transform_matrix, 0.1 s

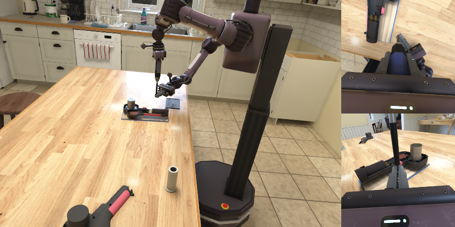R 499 58 93, 26 96 -14, 97 -26 0, 1. L 501 67 265, -5 -3 -100, 55 -84 0, 32. Base. Camera -20 1324 725, 27 -83 -48, -93 -36 9
right matrix: 0.039 0.966 0.256 0.499 0.136 -0.259 0.956 0.058 0.990 -0.002 -0.141 0.093; gripper: 0.001
left matrix: 0.834 0.550 -0.049 0.501 0.549 -0.835 -0.034 0.067 -0.060 0.002 -0.998 0.265; gripper: 0.032
base: 0.000 0.000 0.000

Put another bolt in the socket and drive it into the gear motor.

right matrix: 0.037 0.966 0.256 0.498 0.133 -0.259 0.957 0.059 0.990 -0.002 -0.138 0.094; gripper: 0.000
left matrix: 0.624 0.781 -0.034 0.502 0.779 -0.624 -0.056 0.069 -0.065 0.008 -0.998 0.265; gripper: 0.000
